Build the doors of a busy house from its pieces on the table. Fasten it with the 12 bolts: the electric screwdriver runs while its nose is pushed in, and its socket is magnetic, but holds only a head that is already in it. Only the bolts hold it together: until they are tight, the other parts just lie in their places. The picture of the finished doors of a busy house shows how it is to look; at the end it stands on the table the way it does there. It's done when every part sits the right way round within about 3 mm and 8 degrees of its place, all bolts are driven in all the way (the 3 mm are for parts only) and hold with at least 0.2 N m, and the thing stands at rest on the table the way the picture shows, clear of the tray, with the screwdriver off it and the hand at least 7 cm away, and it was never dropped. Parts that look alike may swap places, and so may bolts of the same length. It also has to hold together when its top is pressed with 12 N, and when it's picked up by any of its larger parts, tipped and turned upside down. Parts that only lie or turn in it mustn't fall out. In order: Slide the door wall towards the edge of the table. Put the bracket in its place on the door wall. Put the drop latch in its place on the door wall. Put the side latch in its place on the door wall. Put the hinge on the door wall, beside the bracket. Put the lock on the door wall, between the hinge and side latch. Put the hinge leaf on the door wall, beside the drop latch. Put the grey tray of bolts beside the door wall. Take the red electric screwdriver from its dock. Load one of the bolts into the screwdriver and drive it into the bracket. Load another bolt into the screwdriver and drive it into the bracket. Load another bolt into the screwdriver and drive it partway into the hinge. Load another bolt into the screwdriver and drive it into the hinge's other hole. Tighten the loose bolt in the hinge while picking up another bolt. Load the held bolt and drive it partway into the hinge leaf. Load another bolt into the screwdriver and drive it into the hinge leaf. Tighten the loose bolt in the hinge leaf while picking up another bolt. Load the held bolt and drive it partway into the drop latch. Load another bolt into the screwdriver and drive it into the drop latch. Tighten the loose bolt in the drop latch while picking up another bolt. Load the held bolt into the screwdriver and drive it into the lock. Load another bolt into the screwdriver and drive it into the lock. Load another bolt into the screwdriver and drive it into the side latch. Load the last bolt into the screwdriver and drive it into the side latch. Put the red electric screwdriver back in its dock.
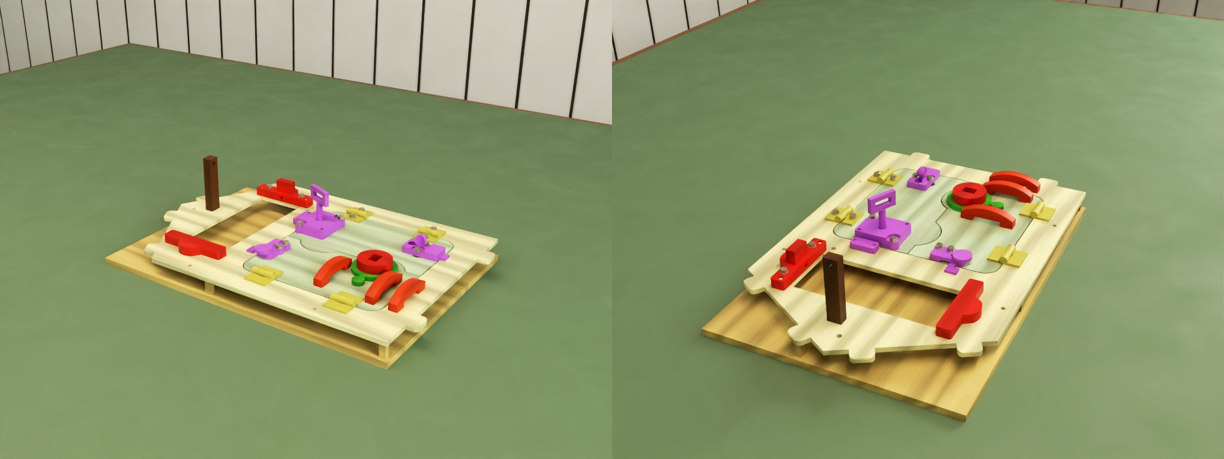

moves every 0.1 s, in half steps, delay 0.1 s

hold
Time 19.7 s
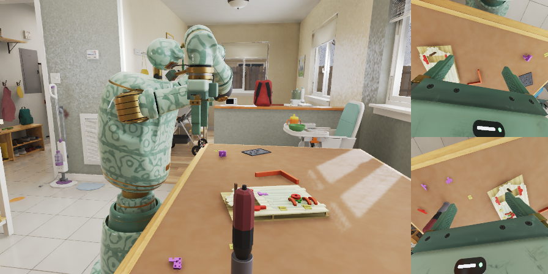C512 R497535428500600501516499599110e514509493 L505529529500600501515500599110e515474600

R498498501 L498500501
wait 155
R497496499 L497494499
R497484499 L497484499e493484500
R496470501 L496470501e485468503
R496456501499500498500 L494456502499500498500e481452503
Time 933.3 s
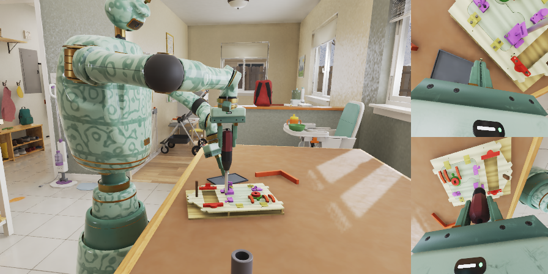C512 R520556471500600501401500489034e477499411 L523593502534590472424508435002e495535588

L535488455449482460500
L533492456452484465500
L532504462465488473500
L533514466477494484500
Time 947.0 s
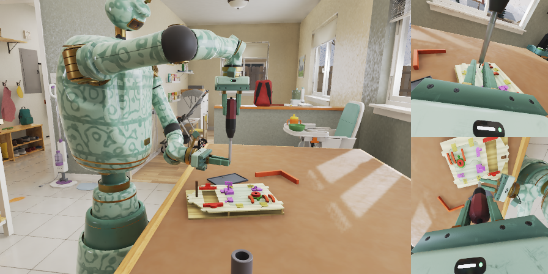C512 R524531486499600501401499489034e484481425 L523576487594507467467499405016e462563576

R497476485 L481498508494500506500
R498486461 L482502512481496515500
R497504437 L488504518464492529500e479508512
R496524418 L496504519449488542500
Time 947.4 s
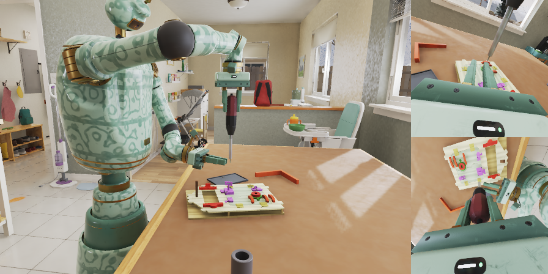C512 R524529479499600501401499489034e481480419 L520576489594513468471483406016e459565578

R497536413 L501508523435484551500
R499548426 L503508527430478554500
R502554446 L503508527431474556500
R503560469 L503508527431468556500
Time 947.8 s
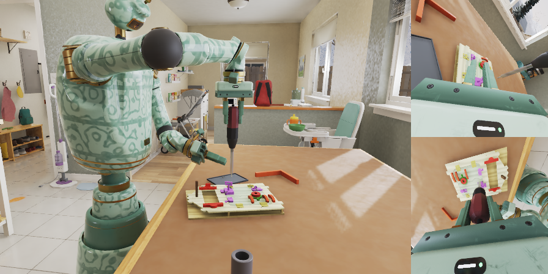C512 R524539463499600501401499489034e475488409 L521578494589534470500435424016e450567579

R501560487 L506508527434464556500
R498550497 L506508527437458554500
R496534501 L503508527439454553491e452504450
R496516501 L501510526442450553500
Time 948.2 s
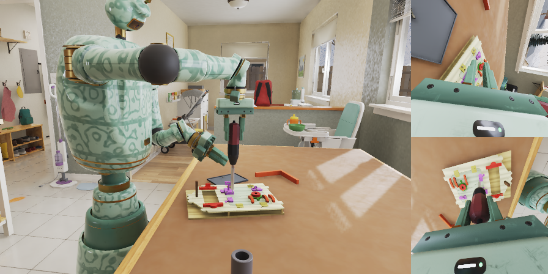C512 R524550462499600501401499489034e474495408 L522580499579555474546418467014e439569572

L502508528445446551500e476498446
L501504519462460537500e518498488
L501500509484482516500e558498536
Le576492560
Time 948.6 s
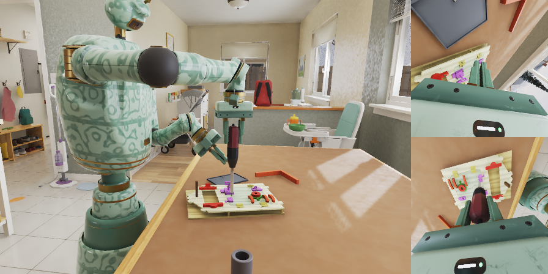C512 R524551461499600501401499489034e474495408 L523581503569568477571429504003e438569566

Le582486561
Le584478557
Le585470551
Le586462546
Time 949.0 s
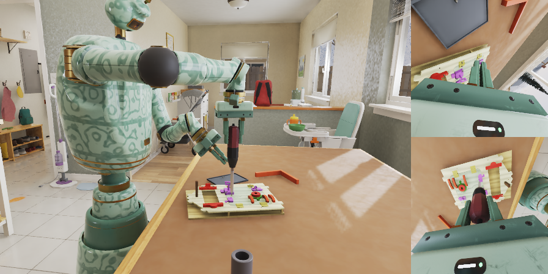C512 R524551462499600501401499489034e474495408 L523581503570568477570429504003e458565580

Le586456539
Le584452533
Le582446525
Le580440519
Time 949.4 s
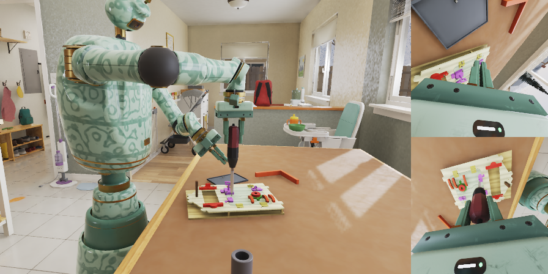C512 R524551462499600501401499489034e474495408 L523581503570568477570429504003e471558586

Le577434511
L498500501498498504495e569434506
L498502511482478519500e535462505
L499506520465454538500
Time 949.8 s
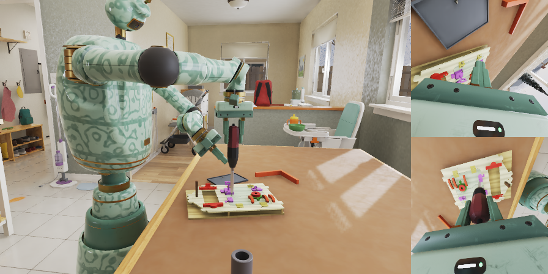C512 R524551462499600501401499489034e474495408 L523581504569569478572430507000e487545589

L499508527457436548500
L498508530459430549500e474526501
L497506528464428546500
L499504527467426544500
